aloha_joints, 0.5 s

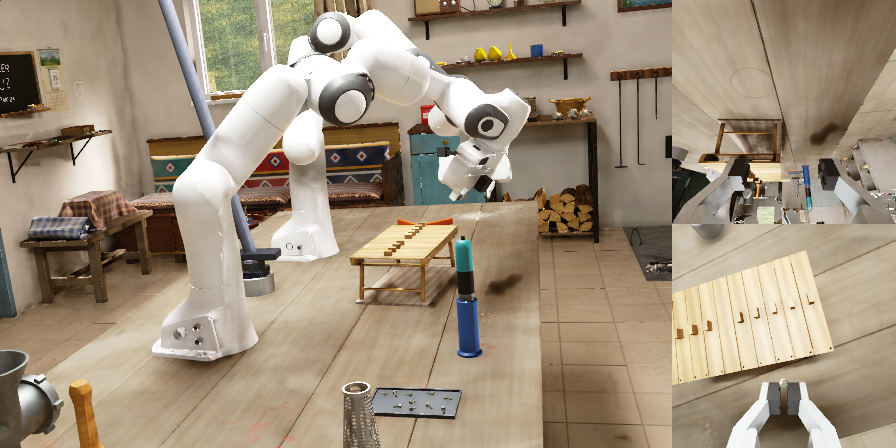R joints 17 44 29 77 7 85 -115, 520 100 209, -57 9 -82, 35 92 -15, 6. L joints -11 8 8 136 33 46 -127, 541 336 164, -6 -42 -91, 99 -14 0, 60. Camera 720 -1784 579, -26 94 -22, 97 24 -9
[-0.189, 0.138, 0.134, 2.376, 0.581, 0.809, -2.212, 0.74, 0.292, 0.774, 0.514, 1.350, 0.116, 1.486, -2.011, 0.07]

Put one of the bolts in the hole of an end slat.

[-0.190, 0.138, 0.133, 2.375, 0.582, 0.810, -2.213, 0.74, 0.405, 1.006, 0.537, 1.125, 0.031, 1.450, -2.186, 0.00]
